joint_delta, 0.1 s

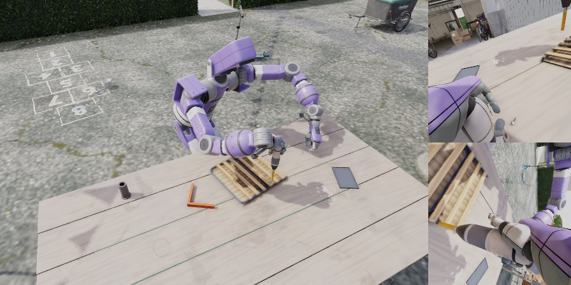R joints 100 24 -26 70 87 -97 -123, 648 -109 233, 64 44 -63, -69 68 -23, 0, tips 71 93 79, 21 34 81, 5 36 71, -12 43 47. L joints 129 54 -123 82 -49 30 159, 594 229 28, -15 -27 -95, -88 47 0, 4, tips 18 -33 106, 18 -61 108, 6 -44 75, -10 -40 66. Torso joints 324. Base. Camera 1062 -961 1063, -55 53 -64, 70 72 -1

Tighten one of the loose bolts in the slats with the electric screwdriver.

R515509503487504485501500t493503502i500499494m501502493r499503499 L500500499501499499501499t500500500i500500500m500500500r500500500
